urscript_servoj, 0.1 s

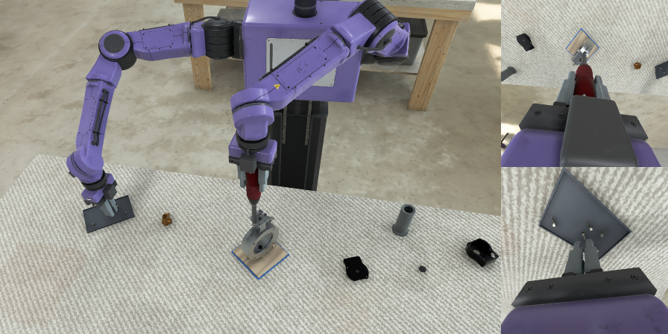R joints 101 79 44 80 -59 -66 -66, 430 -555 40, 1 6 -100, -98 19 0, 9. L joints 131 -17 42 59 3 -88 63, 523 -91 322, 1 -1 -100, -17 -99 0, 35. Torso joints 779. Camera 1136 -5 1008, -69 -10 -72, -12 99 -3
servoj([1.7672, 1.3739, 0.7743, 1.3962, -1.0261, -1.1468, -1.1475]) # right
rq_move(230) # right
servoj([2.2847, -0.3001, 0.7349, 1.0345, 0.0548, -1.5297, 1.0917]) # left
rq_move(159) # left
set_torso([0.779])

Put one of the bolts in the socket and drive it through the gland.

servoj([1.7656, 1.3701, 0.7742, 1.3930, -1.0235, -1.1469, -1.1481]) # right
rq_move(229) # right
servoj([2.2747, -0.2941, 0.7502, 1.0305, 0.0334, -1.5407, 1.1047]) # left
rq_move(187) # left
